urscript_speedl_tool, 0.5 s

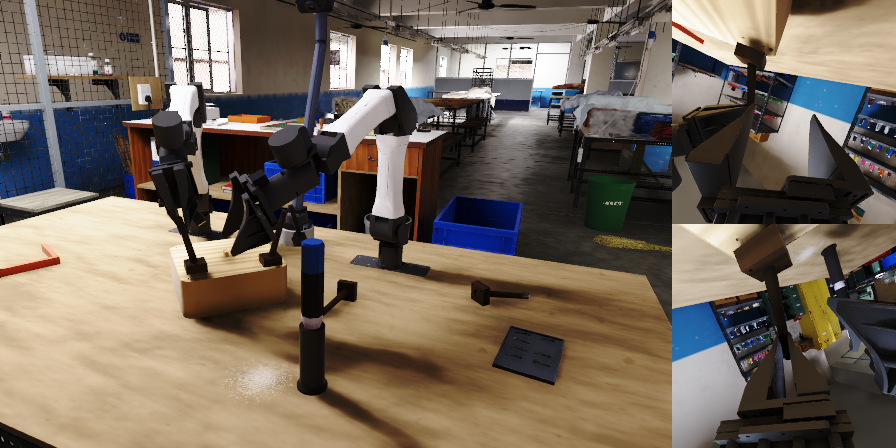R -285 278 839, 29 41 -87, 96 -18 23, 11. L -188 295 815, -84 45 -30, 41 15 -90, 72. Camera 1220, 0 30 95, 100 -2 0

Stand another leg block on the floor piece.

speedl(in_tool([0.010, -0.001, 0.004, -0.01, 0.01, 0.00]), a=5) # right
rq_move(253) # right
speedl(in_tool([0.000, 0.000, 0.000, 0.00, 0.00, 0.00]), a=5) # left
rq_move(9) # left
